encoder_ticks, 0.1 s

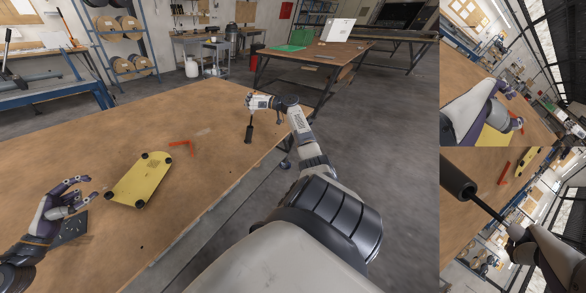R joints 4 57 37 70 111 -60 -156, 542 -699 246, 92 -38 -5, 37 92 -12, 0, tips 35 65 102, 20 38 69, 6 37 69, -9 33 65, -21 32 64. L joints 19 30 -27 103 113 -24 6, 560 46 201, 0 -100 0, -97 0 -26, 47, tips 15 -16 125, 24 -78 126, 7 -78 125, -10 -41 66, -21 -39 59. Torso joints 627. Base. Head -45 42. Camera 109 -59 585, 53 -53 -67, -71 -71 0
2091,2693,2473,2848,3312,1371,272,0,35,65,102,20,38,69,6,37,69,-9,33,65,-21,32,64,2268,2391,1746,3218,3339,1780,2111,47,15,-16,125,24,-78,126,7,-78,125,-10,-41,66,-21,-39,59,627,0,0,2048,1536,2525

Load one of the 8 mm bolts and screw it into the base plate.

2095,2731,2473,2861,3312,1369,321,0,34,69,98,21,47,57,6,45,56,-10,42,51,-21,40,49,2267,2391,1746,3218,3339,1780,2112,47,15,-15,125,24,-78,126,7,-78,125,-10,-41,66,-21,-38,59,627,0,0,2048,1537,2525
